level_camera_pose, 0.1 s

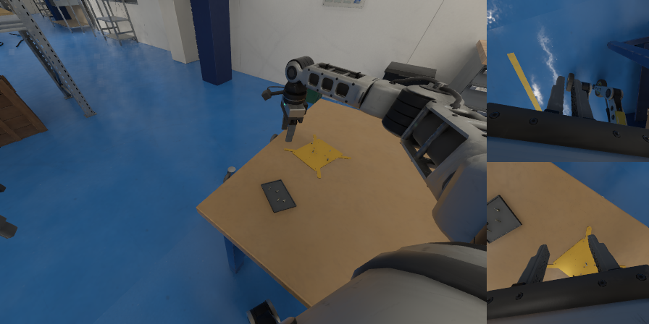R 154 384 533, 0 100 0, -4 0 100, 61. L -431 315 139, 0 100 -1, 91 0 41, 12. Base. Head -25 45. Camera 512, 0 71 71, 100 0 0
R539596383500600500496500600061 L392579285500600499591500541012 B500500500 E500500

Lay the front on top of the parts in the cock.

R547598383500600500481500598067 E501500
